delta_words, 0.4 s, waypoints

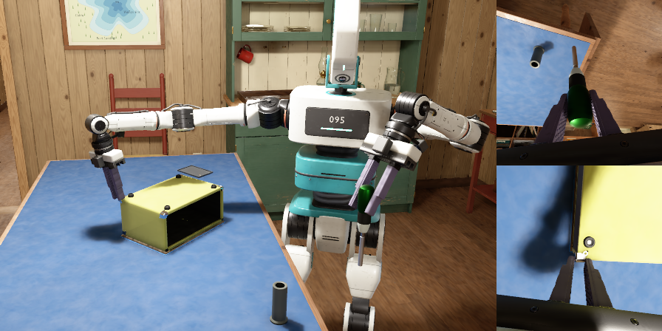R -437 668 1607, 19 98 5, 76 -11 -64, 18. L 267 463 1066, -44 84 -32, 59 0 -81, 38. Base. Camera 829, 0 33 95, 100 -1 0

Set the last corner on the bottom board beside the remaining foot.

R right 3 down 5 near 1 tipaway 0 close 6 L up 1 close 37 B500500500
